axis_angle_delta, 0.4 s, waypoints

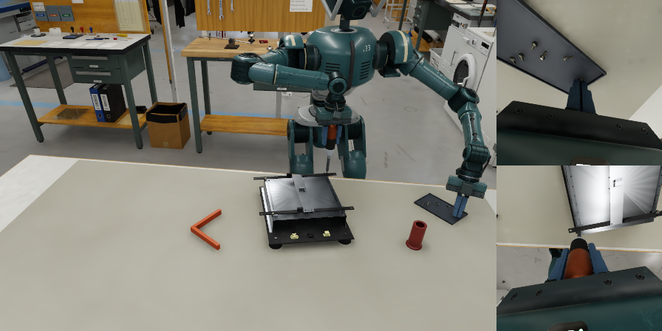R 368 -127 226, -1 1 -100, 0 -100 -1, 34. L 567 282 19, 31 -22 -93, 58 82 0, 2. Base. Camera 1438 -528 822, -84 9 -53, 11 99 -2

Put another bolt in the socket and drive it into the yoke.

right position: -0.1 0.0 -0.2; rotation: 0.02 -1.00 0.09 0.1; gripper: 0.0
left position: 0.0 0.0 0.0; gripper: 0.0
base: 0.0 0.0 0.0
